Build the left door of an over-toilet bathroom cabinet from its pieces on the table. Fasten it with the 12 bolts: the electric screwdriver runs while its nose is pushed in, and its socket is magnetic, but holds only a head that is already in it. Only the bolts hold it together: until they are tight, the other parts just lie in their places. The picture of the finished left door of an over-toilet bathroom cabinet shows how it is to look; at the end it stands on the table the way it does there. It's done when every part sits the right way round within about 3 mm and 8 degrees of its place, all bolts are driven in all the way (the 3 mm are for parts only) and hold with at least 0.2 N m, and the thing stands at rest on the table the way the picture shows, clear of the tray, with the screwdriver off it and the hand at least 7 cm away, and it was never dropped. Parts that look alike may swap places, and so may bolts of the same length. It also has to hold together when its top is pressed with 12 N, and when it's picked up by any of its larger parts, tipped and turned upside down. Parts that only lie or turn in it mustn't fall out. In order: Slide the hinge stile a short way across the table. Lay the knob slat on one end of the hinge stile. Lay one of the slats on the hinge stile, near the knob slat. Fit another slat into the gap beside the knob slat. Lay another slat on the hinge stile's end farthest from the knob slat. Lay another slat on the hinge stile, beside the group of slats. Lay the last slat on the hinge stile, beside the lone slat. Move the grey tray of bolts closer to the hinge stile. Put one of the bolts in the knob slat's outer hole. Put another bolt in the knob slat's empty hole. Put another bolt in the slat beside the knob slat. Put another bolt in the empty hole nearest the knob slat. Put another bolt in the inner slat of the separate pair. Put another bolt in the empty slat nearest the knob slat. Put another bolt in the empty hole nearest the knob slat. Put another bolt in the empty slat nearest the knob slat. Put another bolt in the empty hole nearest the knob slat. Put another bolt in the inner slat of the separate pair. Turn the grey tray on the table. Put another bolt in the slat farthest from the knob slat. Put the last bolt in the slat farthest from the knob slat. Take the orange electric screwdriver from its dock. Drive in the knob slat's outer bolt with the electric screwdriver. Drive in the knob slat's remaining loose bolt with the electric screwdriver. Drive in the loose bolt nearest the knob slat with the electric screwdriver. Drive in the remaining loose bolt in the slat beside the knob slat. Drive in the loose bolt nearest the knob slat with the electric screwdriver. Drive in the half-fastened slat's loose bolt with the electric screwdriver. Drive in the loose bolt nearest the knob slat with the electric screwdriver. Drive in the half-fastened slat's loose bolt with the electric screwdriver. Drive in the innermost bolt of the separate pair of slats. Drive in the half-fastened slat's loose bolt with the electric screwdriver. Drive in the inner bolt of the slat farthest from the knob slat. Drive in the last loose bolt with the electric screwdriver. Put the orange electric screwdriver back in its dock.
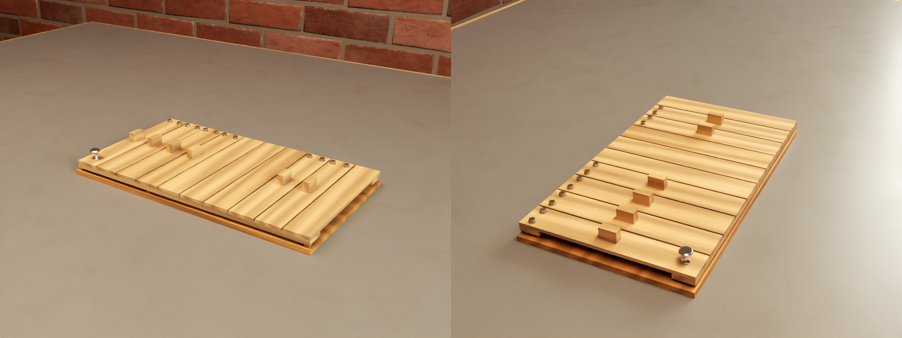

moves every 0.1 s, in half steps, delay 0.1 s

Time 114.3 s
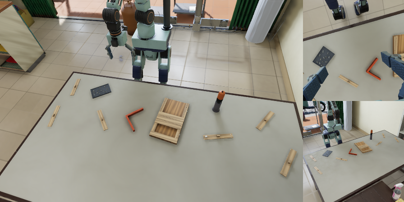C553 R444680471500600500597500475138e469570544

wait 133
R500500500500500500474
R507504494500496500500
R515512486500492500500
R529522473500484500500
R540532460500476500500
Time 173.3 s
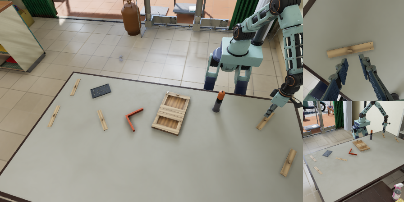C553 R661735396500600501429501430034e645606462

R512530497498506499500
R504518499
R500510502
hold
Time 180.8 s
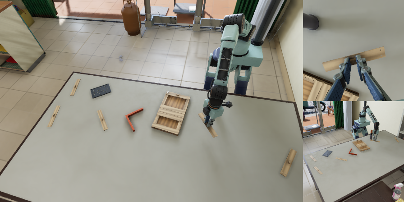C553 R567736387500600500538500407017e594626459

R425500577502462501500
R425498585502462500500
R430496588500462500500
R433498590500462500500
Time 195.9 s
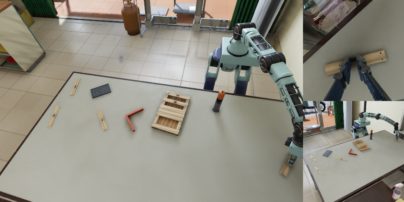C553 R671750330522596482434501425017e645665429

R500466500
R493458506500498500500
R480452513500494500500
R462456521502488500500
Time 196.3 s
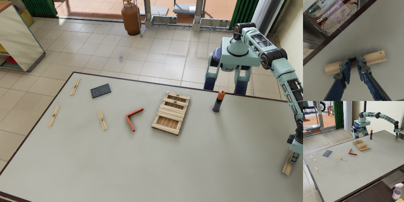C553 R670742330522596482435500424017e645659430

R447466529502482500500e450450514
R429480539502476500500
R413488549500470500500
R406496553502468500500
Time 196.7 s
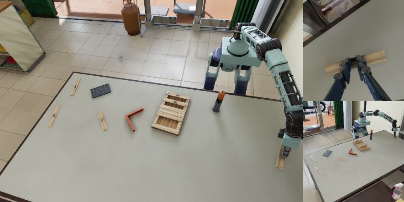C553 R654736339524596486450500413017e631644434

R401498550502468500500
R402500547502468500500
R403500549502468500500
R406502553502468500500
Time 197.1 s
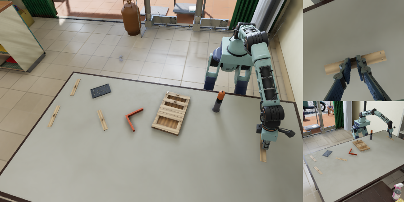C553 R633735351527596493473500404017e616639440

R406504553500468500500
R406502553500468500500e440500526
R407498550502468501500
R403498551502468501500
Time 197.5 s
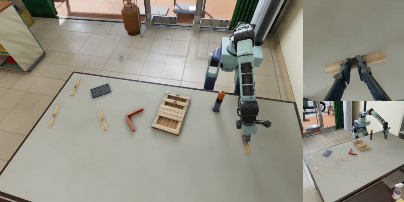C553 R612736363528596499497500400017e604638445

R403496549500468500500
R401498550500468500500
R403502551502470500500
R404504553502468501500
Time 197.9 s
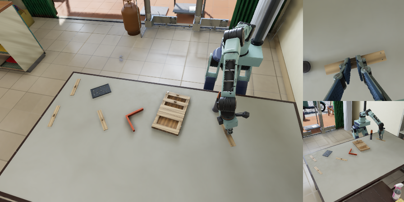C553 R590735374528596506521500402017e594640450

R407502550500468502500
R410500554500468502500e460516524
R409500560502468500500
R415500565502468500500
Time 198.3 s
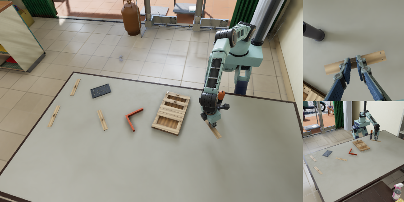C553 R573735385525596512542500409017e588643454

R422502571500468500500
R432500577500468502500
R438498586500468502500
R443498591500468500500
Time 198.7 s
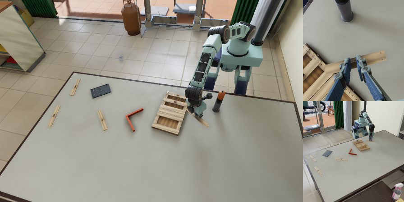C553 R556736402522596517563500422017e580642461

R446500595502468500500
R445502597502468500500
R444500595502468500500
R443500591500470500500e480478554
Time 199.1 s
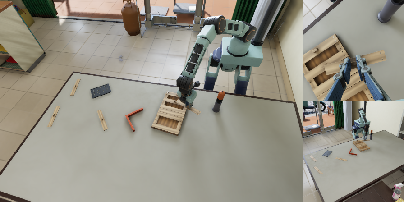C553 R543736423517596522580500440017e575634473

R444504585500470500500
R450510575500472502500
R459516563502478501500
R469520544502486500500
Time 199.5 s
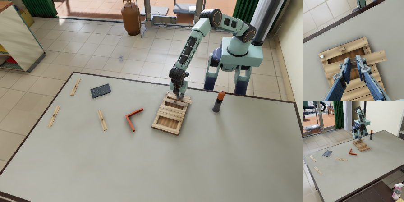C553 R531737441511596525591500458017e572630484

R480524527500492500500
R491526514
R499524504500498502500
R500518498
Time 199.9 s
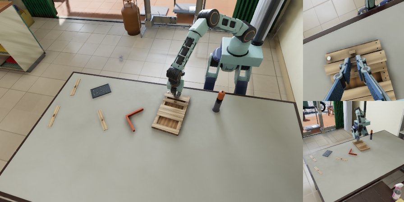C553 R528743447510596526593500463017e569632486

R501512498
hold
hold
R500500500
hold
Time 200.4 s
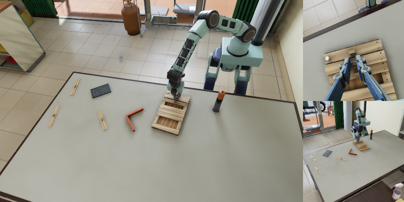C553 R528745446509596526593501464017e569633486

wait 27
R502502500
R502506500
R502508500
R502510500
R500510500
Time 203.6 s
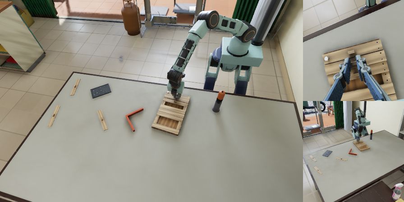C553 R528746446509596526593501464017e569633485

hold
hold
hold
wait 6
R500506500500500500515
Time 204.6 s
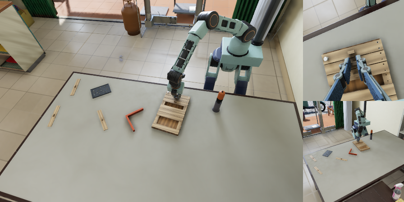C553 R528747446509596526593501464017e569634485

R500506500500500500513
hold
hold
hold
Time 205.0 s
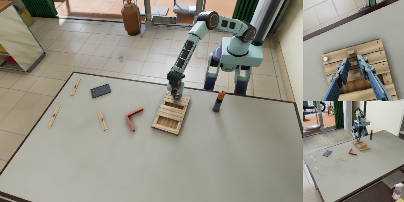C553 R528747446509596526593501464029e569634485

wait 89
R502500500
R502494500
R500484500
R499474502e501490512
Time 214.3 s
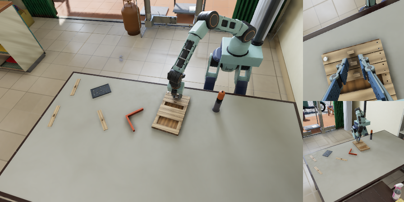C553 R528746446509596526593501464030e569633485

R499466502
R499464502
R500468500
R500478500
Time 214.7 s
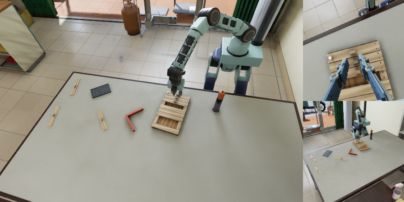C553 R528738446509596526593501464030e570629488

R498484500
hold
R500498500
hold
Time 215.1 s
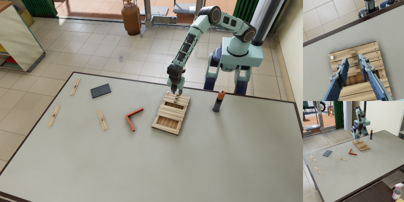C553 R528736446509596526593501464030e571629488

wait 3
B500498500
B500496500
B500495500
B500494500
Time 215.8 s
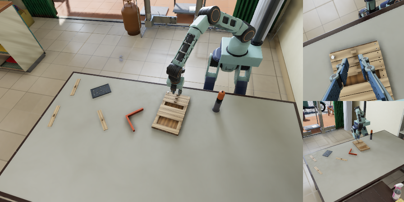C553 R527736447509596526593501464030e570629488

B500493500
B500492500
B500491500
B500489500
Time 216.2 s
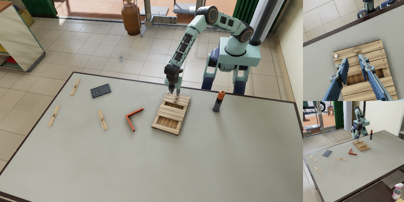C553 R524736447509596526593501464030e567629489

B500488500
B500487500
B500486501
B500484501
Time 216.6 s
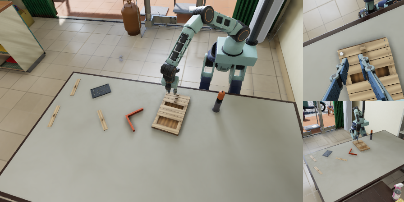C553 R519736449509596526593501464030e562629490

B500483500
B500482500
B500481500
B500480500
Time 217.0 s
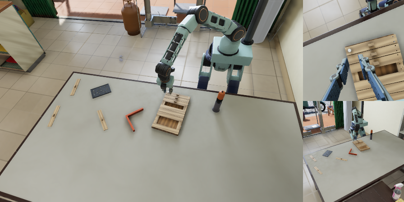C553 R510736451509596526593501464030e553629492

B500479500
B500478500
B500477501
B500476501
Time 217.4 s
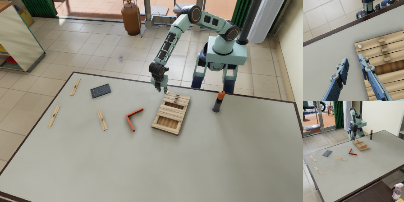C553 R502736453509596526593501464030e546629494

B500475500
B500473500
B500472500
B500472500
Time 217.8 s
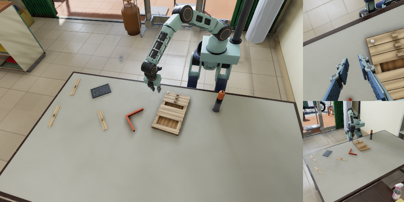C553 R491736455509596526593501464030e535629496

B500471501
B500470501
B500469500
B500468500
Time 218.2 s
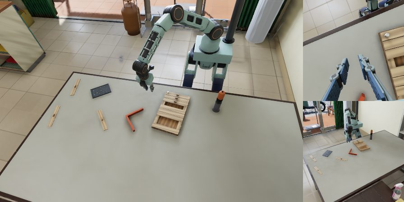C553 R479736458509596526593501464030e523629499

B500467501
B500467501
B500466500
B500466500
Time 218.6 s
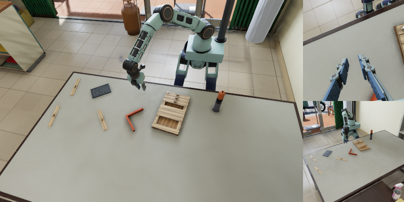C553 R465736461509596526593501464030e509629503

B501465500
B501464501
B500463501
B500463500
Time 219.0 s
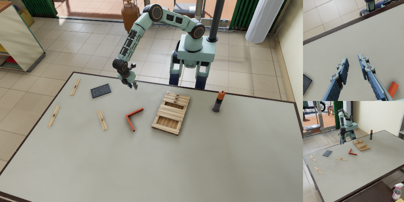C553 R447736465509596526594501465030e490629507

B500463500
B500461501
B500461501
B500461500
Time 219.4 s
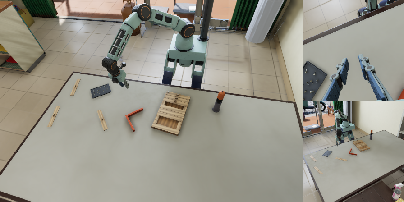C553 R433736469509596526594501465030e478629510

B500461500
B500460501
B500460501
B500460500
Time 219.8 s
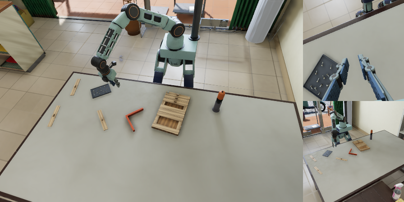C553 R416736472509596526594501465030e461629514

B500460500
B500459501
B500459501
B500459500
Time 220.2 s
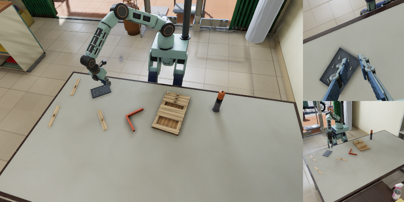C553 R397736477509596526594501465030e439629519

B500459500
B500459501
B500459501
B500459500
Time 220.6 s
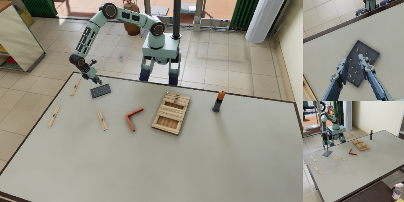C553 R380736481509596526594501465030e422629523

B500459500
B500459501
B500460501
B500459501
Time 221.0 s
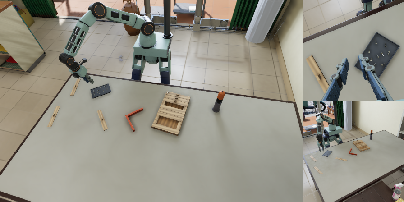C553 R364736484509596526594501465030e408629526

B500460500
B500460500
B500461500
B501461501
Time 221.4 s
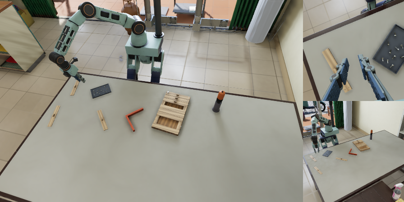C553 R347736488509596526594501465030e391629530

B501461501
B500461501
B500462500
B500463500
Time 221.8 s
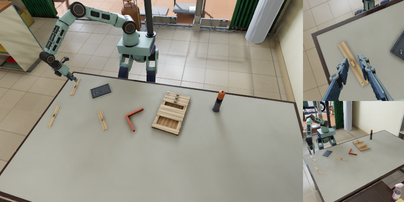C553 R328736492509596526594501466030e370629534

B500464500
B500465501
B500464501
B500465500
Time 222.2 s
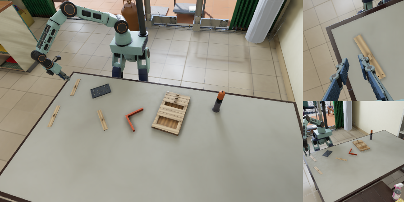C553 R313736496509596526594501466030e355629538

B500466500
B500467501
B500467501
B500468500
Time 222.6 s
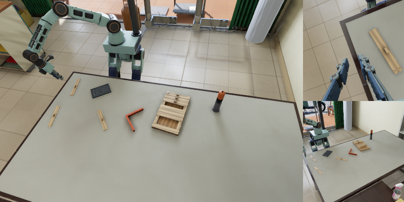C553 R300736498509596526594501466030e344629540

B500469500
B500470500
B500471500
B500471501
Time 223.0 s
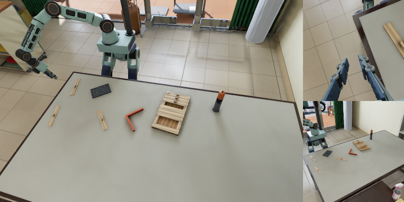C553 R287736501509596526594501466030e331629543

B500473501
B500473500
B500474500
B500475500
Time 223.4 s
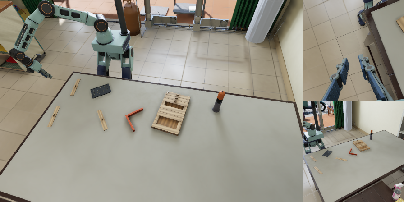C553 R276736504509596526594501466030e319629546

B500477500
B500478501
B500478501
B500479500
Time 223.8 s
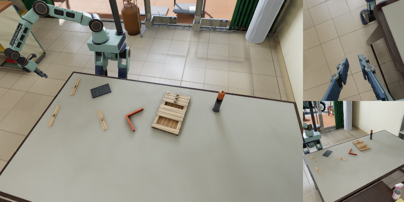C553 R266736506509596526594501466030e309629548

B500481500
B500482500
B500483500
B500484500
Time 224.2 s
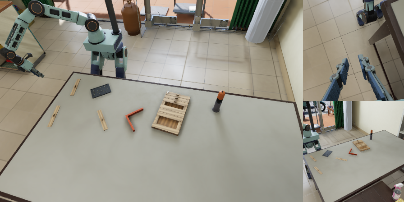C553 R257736508509596526594501466030e298629550

B500485500
B500487500
B500488501
B500489501
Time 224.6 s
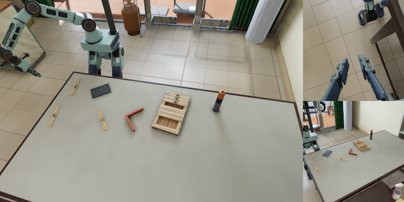C553 R251736509509596526594501466030e292629551

B500490500
B500492500
B500493500
B500494500
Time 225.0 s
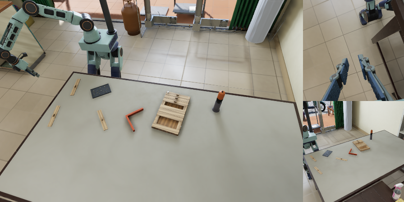C553 R248736510509596526594501466030e289629552

B500495500
B500497500
B500498500
hold
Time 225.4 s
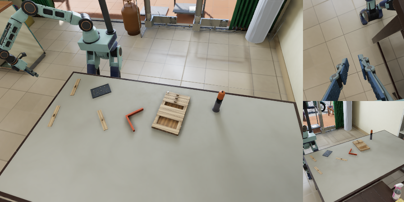C553 R246736510509596526594501466030e287629553

hold
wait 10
R501500498500498500500
R508500490500494500500
R517498477498486500500
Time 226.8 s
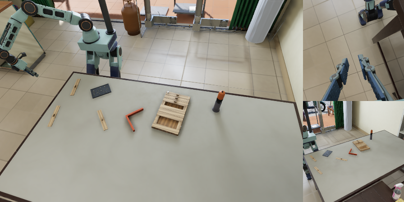C553 R246736510508596526594501467030e287629553

R531498458496474501500
R544498441494462501504
R556498423494454501500
R563498416492448500500
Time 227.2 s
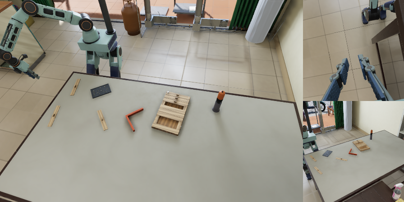C553 R253736500502597525599501490035e292626547

R567500410492446500500
R570500412492448500500
R570500414493448497500e516508470
R566498415493446496500
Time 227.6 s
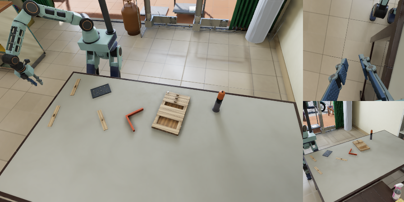C553 R266736483494598519597501524034e296626541

R558496415493446496500
R557494411493446496500
R558498413493448496500
R558498415492448494500
